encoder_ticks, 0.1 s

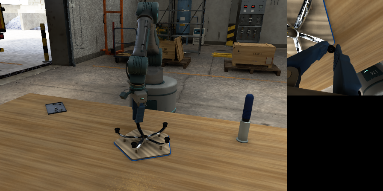R joints -10 42 87 -3 57 -117, 618 93 823, -9 -6 -99, -77 -62 11, 21. Torso joints 73. Base. Camera 1503 407 1265, -90 -28 -34, -31 95 1
1934,2523,3037,2016,2695,716,21,73,0,0,2048

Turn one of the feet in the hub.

1938,2538,3016,2029,2727,793,0,72,0,0,2048
